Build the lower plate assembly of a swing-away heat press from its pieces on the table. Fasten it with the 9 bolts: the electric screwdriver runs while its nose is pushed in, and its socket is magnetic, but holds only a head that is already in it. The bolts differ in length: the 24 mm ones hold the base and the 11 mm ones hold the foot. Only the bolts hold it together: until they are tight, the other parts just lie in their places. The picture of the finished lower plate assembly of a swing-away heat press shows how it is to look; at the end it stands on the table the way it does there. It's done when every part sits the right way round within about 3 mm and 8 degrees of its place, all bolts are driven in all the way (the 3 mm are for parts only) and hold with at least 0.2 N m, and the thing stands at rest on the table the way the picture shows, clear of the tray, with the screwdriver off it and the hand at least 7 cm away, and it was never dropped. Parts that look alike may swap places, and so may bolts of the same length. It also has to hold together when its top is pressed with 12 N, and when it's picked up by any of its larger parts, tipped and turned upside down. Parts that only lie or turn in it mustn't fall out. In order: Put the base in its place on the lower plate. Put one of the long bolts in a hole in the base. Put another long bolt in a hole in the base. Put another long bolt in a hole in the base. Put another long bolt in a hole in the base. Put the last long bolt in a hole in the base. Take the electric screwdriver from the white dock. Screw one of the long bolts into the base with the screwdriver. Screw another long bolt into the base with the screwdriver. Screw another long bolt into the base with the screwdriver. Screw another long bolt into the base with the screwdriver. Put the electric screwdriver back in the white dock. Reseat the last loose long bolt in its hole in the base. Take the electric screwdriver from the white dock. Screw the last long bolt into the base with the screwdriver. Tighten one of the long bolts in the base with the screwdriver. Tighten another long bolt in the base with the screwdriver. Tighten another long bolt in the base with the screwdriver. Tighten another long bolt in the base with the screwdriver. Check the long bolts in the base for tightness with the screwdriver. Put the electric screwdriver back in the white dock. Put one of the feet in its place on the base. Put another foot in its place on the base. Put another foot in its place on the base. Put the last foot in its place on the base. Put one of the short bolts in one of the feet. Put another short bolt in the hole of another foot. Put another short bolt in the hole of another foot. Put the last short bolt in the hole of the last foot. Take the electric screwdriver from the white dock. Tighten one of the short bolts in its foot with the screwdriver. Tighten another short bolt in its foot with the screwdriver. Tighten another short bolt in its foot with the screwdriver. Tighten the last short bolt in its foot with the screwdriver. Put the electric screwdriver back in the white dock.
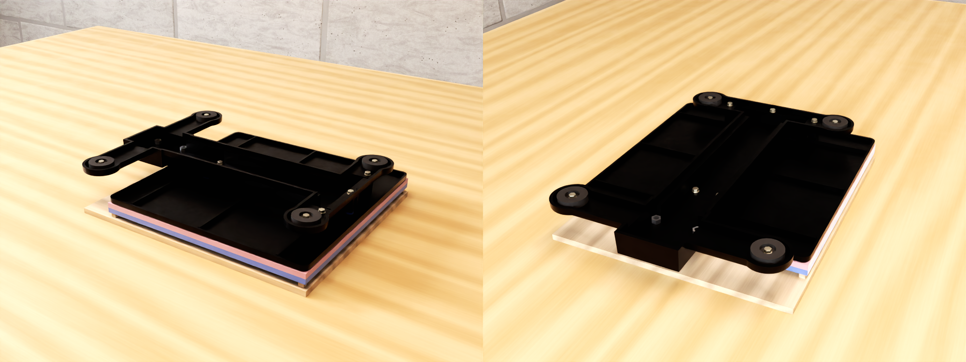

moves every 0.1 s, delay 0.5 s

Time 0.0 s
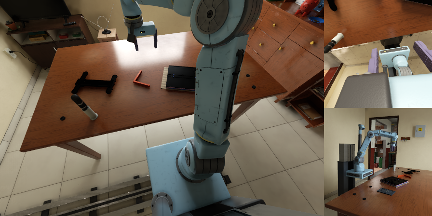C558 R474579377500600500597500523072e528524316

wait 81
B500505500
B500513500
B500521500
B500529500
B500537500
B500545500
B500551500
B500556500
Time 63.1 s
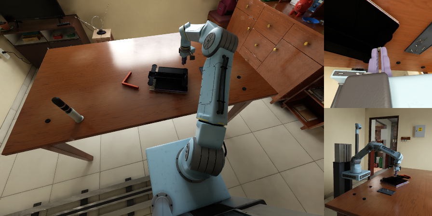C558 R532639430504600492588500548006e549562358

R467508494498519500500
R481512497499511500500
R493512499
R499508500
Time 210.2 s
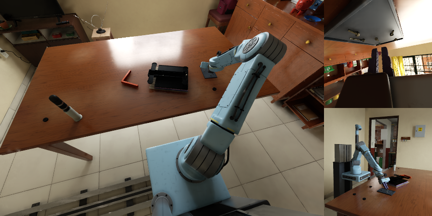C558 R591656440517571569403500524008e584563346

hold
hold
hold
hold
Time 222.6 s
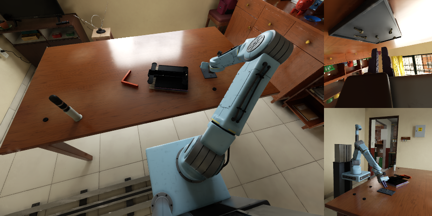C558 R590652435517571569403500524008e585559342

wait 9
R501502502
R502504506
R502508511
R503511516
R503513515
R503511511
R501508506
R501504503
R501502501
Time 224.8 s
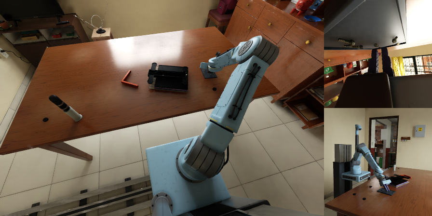C558 R592659443517571569403500524008e584567348

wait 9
R500501500
R500503500
hold
hold
hold
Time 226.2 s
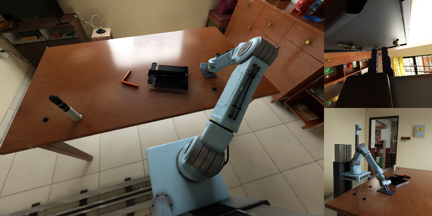C558 R592659443517571569403500524008e584567348

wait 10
R500501500499500500492
hold
hold
hold
hold
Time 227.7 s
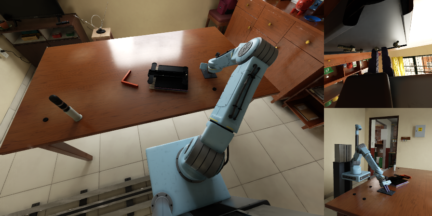C558 R592660443517571569403500524008e585567348

hold
hold
hold
hold
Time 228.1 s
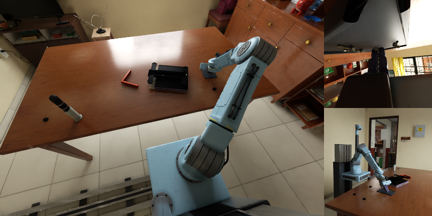C558 R592660443517571568403500524002e584567349

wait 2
R500500500
R500497500
R500493500
R500495501
R500501501
R500504500
R500503500
R500502500
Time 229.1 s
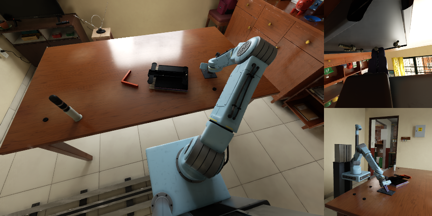C558 R592659443517571568403500524002e583566348

R500502500
hold
hold
hold
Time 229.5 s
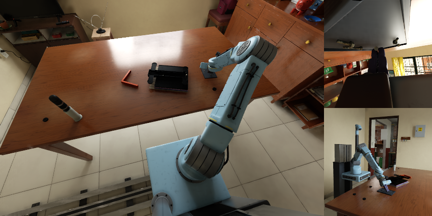C558 R592659443517571568403500524002e583567349

hold
hold
R500500500500500500504
hold
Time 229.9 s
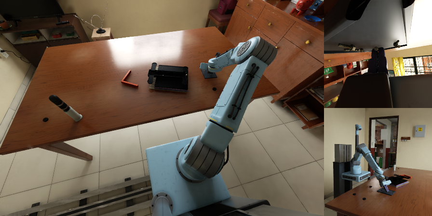C558 R592660443517571568403500524002e584567349

R500500500500500500514
R500500500500499500503
hold
hold
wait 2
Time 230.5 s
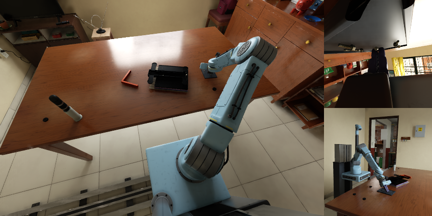C558 R592660443517571568403500524018e584567349

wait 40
R500497500
R501493500
R500487497
R498481492
R496480486
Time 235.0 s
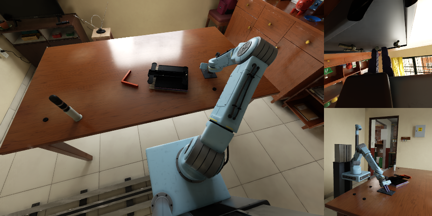C558 R592660443516571568403500523008e584567348

R494485480
R495493484
R498501492
R500506499
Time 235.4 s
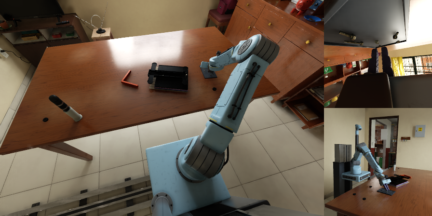C558 R591653440516571569403500523008e582562346

R500504499
R499501500
hold
hold
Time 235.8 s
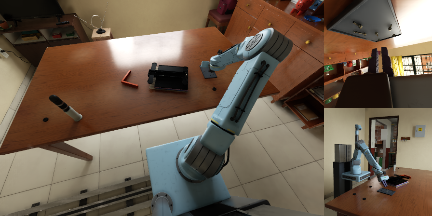C558 R590651435516571568403500523008e584557341

hold
hold
hold
hold
hold
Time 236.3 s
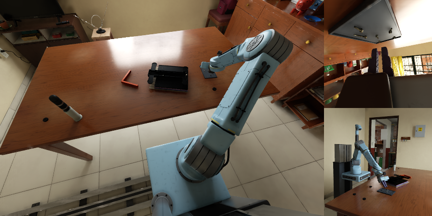C558 R590652435516571568403500523008e584558342

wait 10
R501502502
R502505506
R502508510
R503511515
R504512515
R503512512
R502508507
R501505503
hold
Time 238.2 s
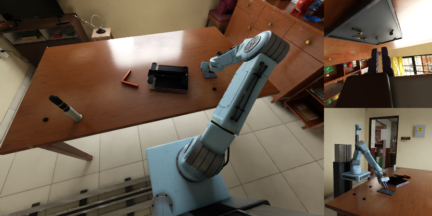C558 R590654438516571568403500523008e584562345

R500501500
R500501500500501500500
hold
hold
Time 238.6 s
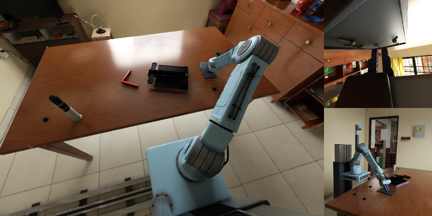C558 R592659443516571568403500523008e583566348

hold
hold
hold
hold
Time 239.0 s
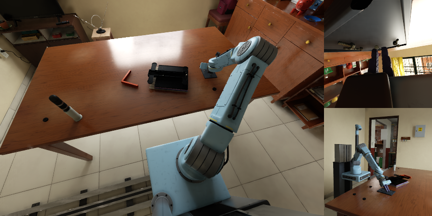C558 R592659443517571568403500524008e583566349

hold
hold
hold
hold
hold
R500501500
R500503500
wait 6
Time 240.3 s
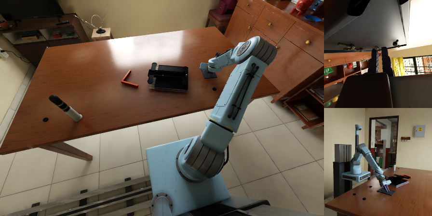C558 R592660443517571568403500524008e584567349

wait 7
R500501500500500500495
hold
R501501500500500500494
R501501500
hold
hold
hold
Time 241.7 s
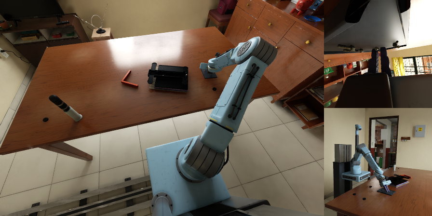C557 R592660443517571568403500524002e584567349

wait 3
R501499500
R501495500
R500494500
R499498500
R500502501
R500503500
R500503500
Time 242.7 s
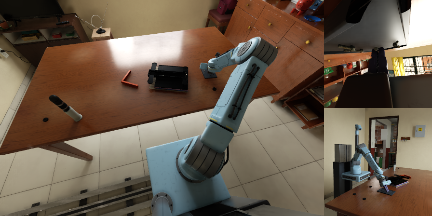C558 R592660443517571568403500524002e583566348

hold
R500501500
hold
R500501500
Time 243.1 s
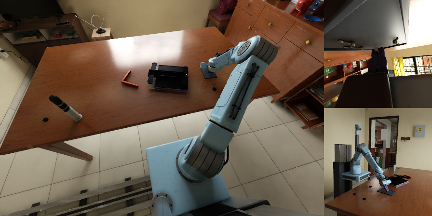C558 R592659443517571568403500524002e583566348

hold
hold
R500500500500500500504
hold
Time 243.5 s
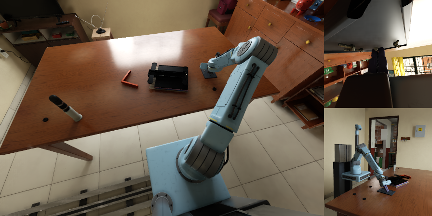C558 R592660443517571568403500524002e584567348

R500500500500500500514
R500500500500500500503
hold
hold
hold
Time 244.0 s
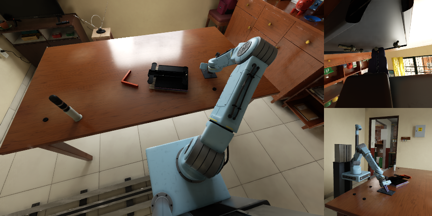C558 R592660443517571568403500524002e584567349

hold
hold
hold
hold
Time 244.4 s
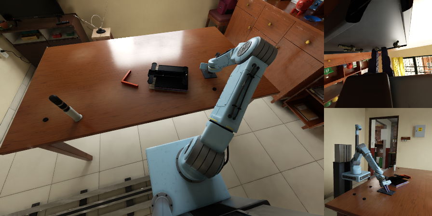C558 R592660443517571568403500524008e584567349

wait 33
R500497500
R500494500
R500488497
R499482493
R497479487
R495482481
R496491483
R497501491
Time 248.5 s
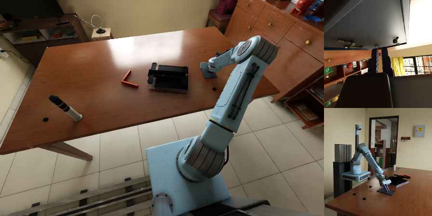C558 R592657442517571568403500524008e583565348

R499506498
R500505500
hold
hold
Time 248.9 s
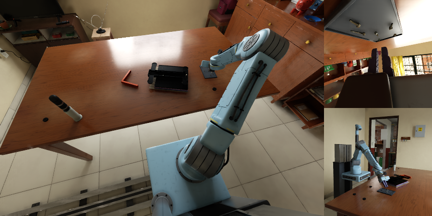C557 R590650436517571569403500524008e583557342

hold
hold
hold
hold
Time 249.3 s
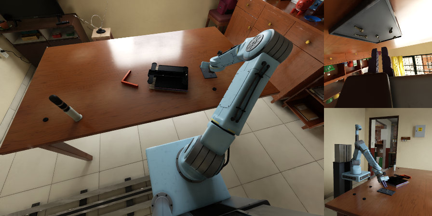C558 R590652435517571568403500524008e584558342

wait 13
R500501501
R501504504500499500500
R502507509500498500500
R504510514500497500500
R504512515500497500500
R504513512500498500500
R503510508
R501506504501499500500
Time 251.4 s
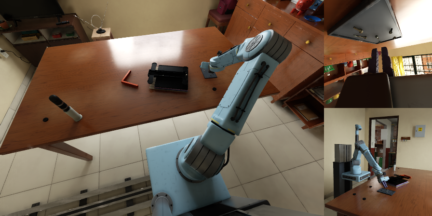C558 R590653436516571568403500523008e585560343

R500503501
hold
hold
R500500500
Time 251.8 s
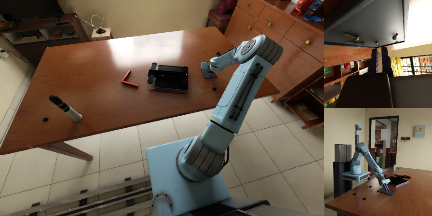C558 R592659442514571569402500520008e585566347

hold
hold
hold
hold
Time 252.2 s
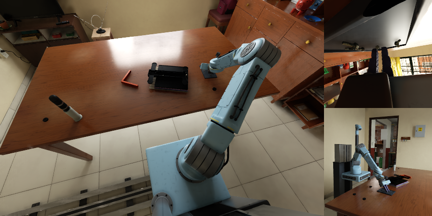C558 R592659443513571570402500519008e586567347

hold
hold
hold
hold
hold
hold
R500501500
R500502500
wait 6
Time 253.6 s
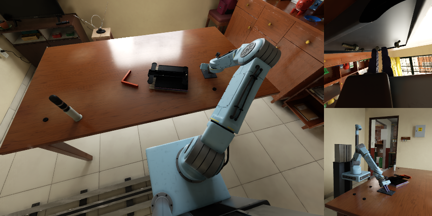C558 R592660443513571570402500519008e587568347

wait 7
R500501500499500500492
hold
R500501500500500500500
hold
hold
hold
hold
hold
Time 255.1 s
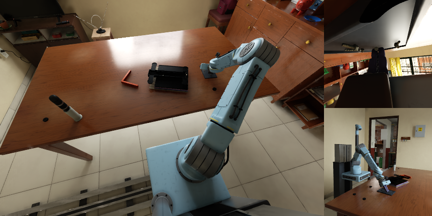C558 R592660443513571569402500519001e586568348

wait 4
R500498500
R500494500500501500500
R500493500500502500500
R499499500500504500500
R499504500500504500500
R500504500
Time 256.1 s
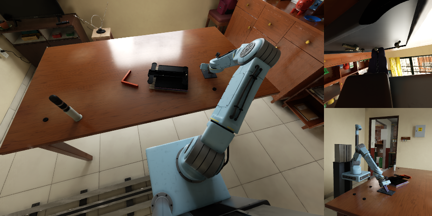C558 R592660442513571569402500519002e586568347

R501503500
R500503500
hold
hold
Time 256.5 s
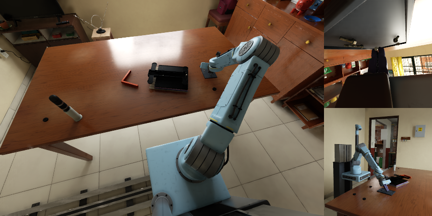C558 R592659442516571569403500523002e584566348

hold
hold
hold
R500500500500500500504
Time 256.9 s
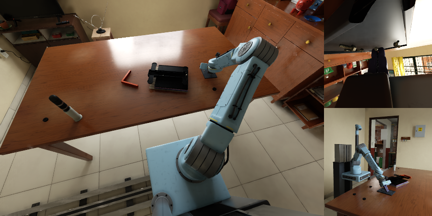C558 R592660442517571569403500524002e584567348

hold
R500500500500500500514
R500500500500500500503
hold
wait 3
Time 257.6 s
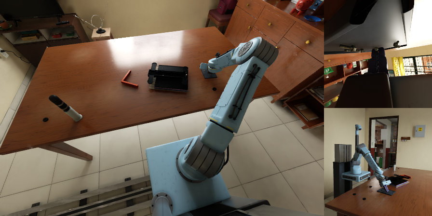C558 R592660442517571569403500524018e584567348

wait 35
R501499500
R501495500
R500490499
R498484495
R497480490
R496481483
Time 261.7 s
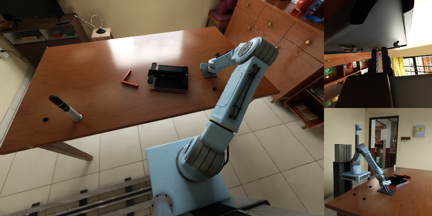C558 R592660442517571569403500524008e584567348

R495488481
R497498488
R499505496
R499506500
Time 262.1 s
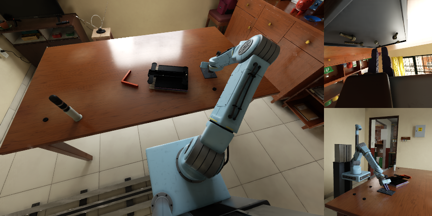C558 R591653440517571569403500524008e582561345

hold
hold
hold
hold
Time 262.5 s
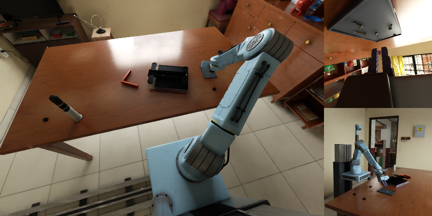C558 R590651435517571569403500524008e585558341

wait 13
R500501500
R501503504
R502507509
R503510514
R504512515
R504512513
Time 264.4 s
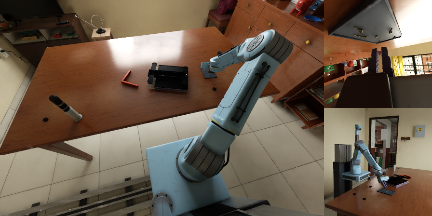C558 R590652435517571569403500524008e585558342

R502510509
R501506504
R501504501
hold
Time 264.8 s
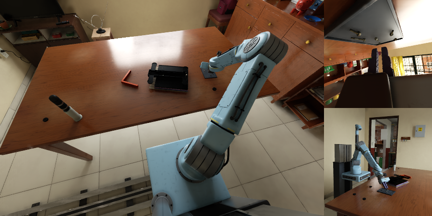C558 R591656440517571569403500524008e584563346

R500501500
hold
R500501500
hold
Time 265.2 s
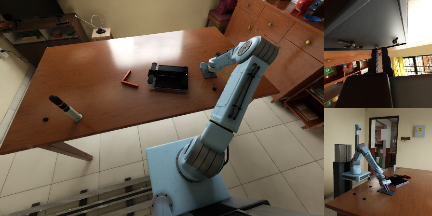C558 R592659443517571569403500524008e584567348

hold
hold
hold
hold
hold
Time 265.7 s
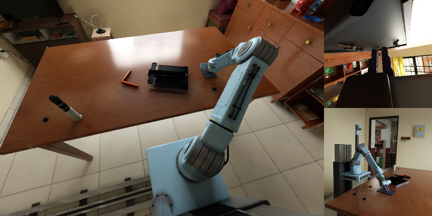C558 R592660443517571569403500524008e584567348

hold
hold
hold
hold
hold
R500501500
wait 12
R500500500500500500492
hold
hold
hold
hold
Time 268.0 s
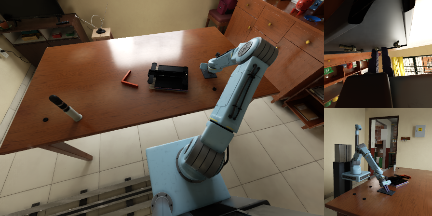C558 R592660443517571569403500524008e584567348

hold
hold
hold
hold
